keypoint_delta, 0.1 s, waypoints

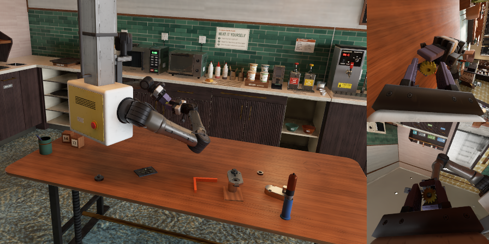R -58 564 1953, -86 -2 50, -47 40 -79, 32. L -77 542 1953, 77 62 -14, 44 -67 -60, 42. Base. Camera 867, 2 33 94, 100 -6 0

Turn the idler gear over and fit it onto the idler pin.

R501500500485513474515487525 L499500500483526523518472475 B500500500
